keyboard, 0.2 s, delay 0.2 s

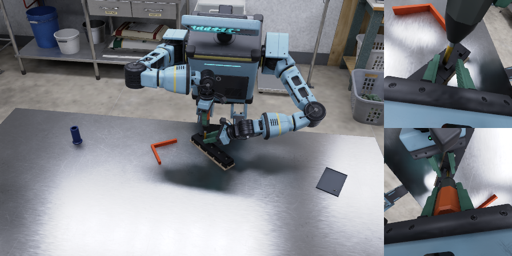R 64 967 1309, -1 100 -2, -31 -2 -95, 33. L 74 1080 1309, -82 50 27, 31 0 95, 33. Base. Camera 1133, 0 61 79, 100 0 0

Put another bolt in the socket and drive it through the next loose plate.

R> a1 s2 x33
